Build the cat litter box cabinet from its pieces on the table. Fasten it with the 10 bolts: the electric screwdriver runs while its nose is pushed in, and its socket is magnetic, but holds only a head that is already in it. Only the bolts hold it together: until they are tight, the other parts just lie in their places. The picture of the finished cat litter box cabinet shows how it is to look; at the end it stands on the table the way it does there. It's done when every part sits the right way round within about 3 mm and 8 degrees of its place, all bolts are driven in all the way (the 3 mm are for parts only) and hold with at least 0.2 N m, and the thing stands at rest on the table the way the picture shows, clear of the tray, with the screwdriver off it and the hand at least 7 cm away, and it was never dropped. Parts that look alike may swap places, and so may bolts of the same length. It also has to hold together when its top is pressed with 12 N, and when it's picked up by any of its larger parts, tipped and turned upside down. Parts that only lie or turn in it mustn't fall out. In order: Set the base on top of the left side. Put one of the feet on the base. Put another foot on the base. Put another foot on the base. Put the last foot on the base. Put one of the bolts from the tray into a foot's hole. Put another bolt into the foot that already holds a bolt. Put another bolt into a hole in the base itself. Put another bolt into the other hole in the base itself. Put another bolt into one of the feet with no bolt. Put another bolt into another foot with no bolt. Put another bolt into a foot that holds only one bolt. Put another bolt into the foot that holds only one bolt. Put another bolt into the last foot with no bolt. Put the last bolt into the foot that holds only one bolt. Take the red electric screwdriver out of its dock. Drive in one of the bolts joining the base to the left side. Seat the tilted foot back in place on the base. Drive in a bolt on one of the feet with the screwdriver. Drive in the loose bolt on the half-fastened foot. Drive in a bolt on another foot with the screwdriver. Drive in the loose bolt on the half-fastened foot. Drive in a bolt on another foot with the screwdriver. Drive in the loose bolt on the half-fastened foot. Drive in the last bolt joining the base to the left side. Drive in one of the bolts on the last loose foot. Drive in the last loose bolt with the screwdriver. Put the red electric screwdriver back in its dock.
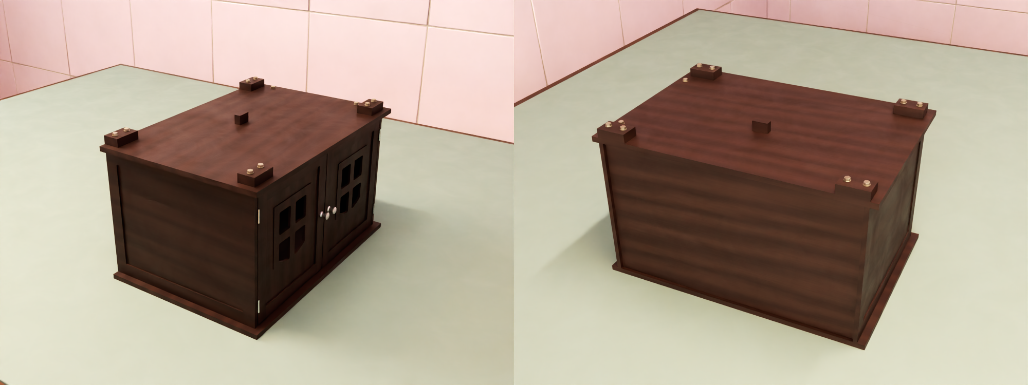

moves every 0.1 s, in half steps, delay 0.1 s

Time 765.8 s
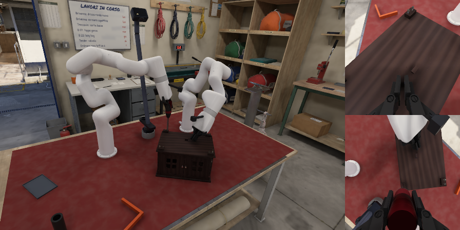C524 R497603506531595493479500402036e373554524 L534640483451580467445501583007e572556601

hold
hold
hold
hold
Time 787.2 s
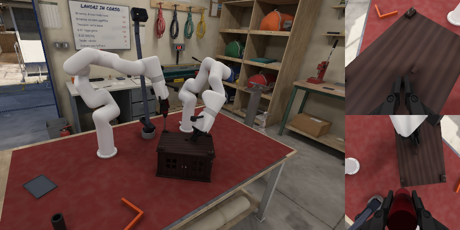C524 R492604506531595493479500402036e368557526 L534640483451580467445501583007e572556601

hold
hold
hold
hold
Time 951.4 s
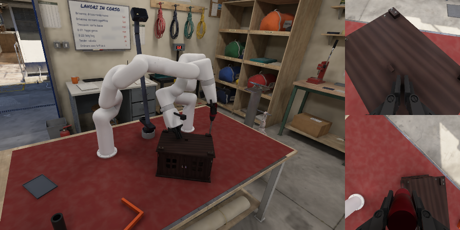C524 R561602499532594493479500402036e436557500 L513639486541581457428500431007e532547598

hold
hold
hold
hold
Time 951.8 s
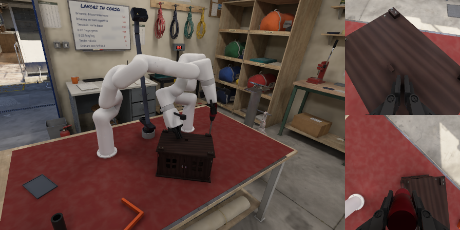C524 R561602499532594493479500402036e436557500 L513639486541581457428500431007e532547598

R500518500
hold
hold
hold
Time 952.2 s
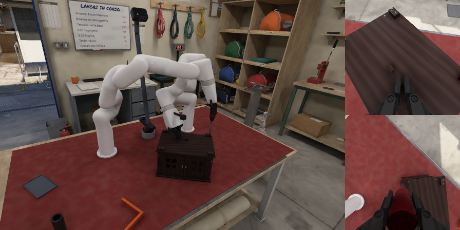C524 R561602499532594493479500402036e436557500 L513639486541581457428500431007e532547598

hold
hold
hold
R500518500
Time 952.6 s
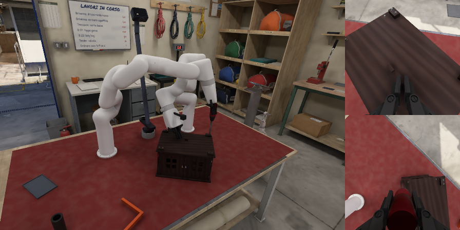C524 R561602499532594493479500402036e436557500 L513639486541581457428500431007e532547598

hold
hold
hold
hold
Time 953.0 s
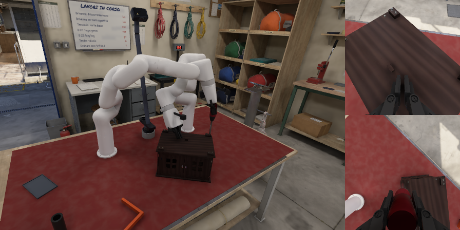C524 R561603499532595493479500402036e436557500 L513639486541581457428500431007e532547598

hold
R498518499
hold
hold
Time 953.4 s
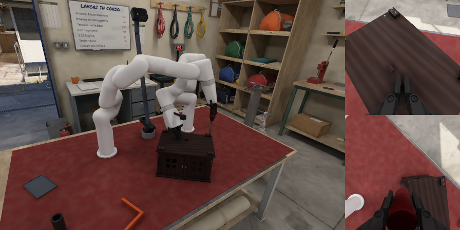C524 R561603499532594493479500402036e435557500 L513639486541581457428500431007e532547598

hold
hold
R500518500
hold
